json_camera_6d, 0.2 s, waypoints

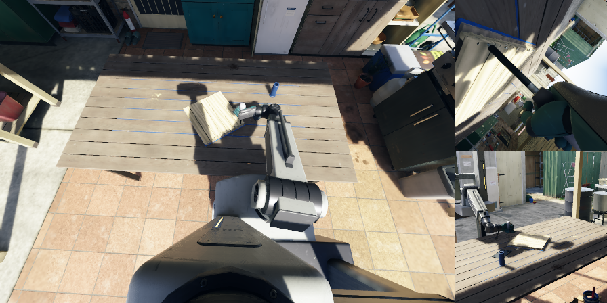R 38 -266 896, -68 -66 31, -71 70 -8, 0, tips 35 65 101, 18 32 74, 5 29 74, -8 26 68, -20 27 69. Base. Camera 884, 0 -36 -93
{"arm": {"position": [0.038, -0.266, 0.896], "rotation": [0.167, 0.276, 0.946, -0.711, 0.699, -0.079], "gripper": 0.000, "thumb": [0.035, 0.065, 0.101], "index": [0.018, 0.032, 0.074], "middle": [0.005, 0.029, 0.074], "ring": [-0.008, 0.026, 0.068], "little": [-0.020, 0.027, 0.069]}, "base": [0.000, 0.000, 0.000]}

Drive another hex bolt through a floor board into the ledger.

{"arm": {"position": [0.038, -0.265, 0.899], "rotation": [0.164, 0.275, 0.947, -0.712, 0.698, -0.080], "gripper": 0.000, "thumb": [0.034, 0.067, 0.101], "index": [0.020, 0.032, 0.074], "middle": [0.005, 0.029, 0.074], "ring": [-0.008, 0.027, 0.056], "little": [-0.018, 0.028, 0.048]}, "base": [0.000, 0.000, 0.000]}
